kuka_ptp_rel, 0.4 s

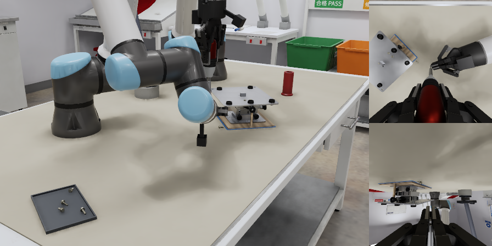R joints -22 21 119 78 49 19, 433 -257 84, -39 85 -36, -91 -41 0, 3. L joints 50 36 57 92 90 51, 427 -235 243, -2 2 -100, 1 -100 -2, 38. Camera 962 -1166 433, -52 78 -34, 83 56 0

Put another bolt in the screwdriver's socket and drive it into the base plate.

R: GRIP(0.5)
L: PTP_REL {A1 0.06, A2 0.13, A3 0.82, A4 0.95, A5 0.00, A6 0.06}
L: GRIP(28.0)
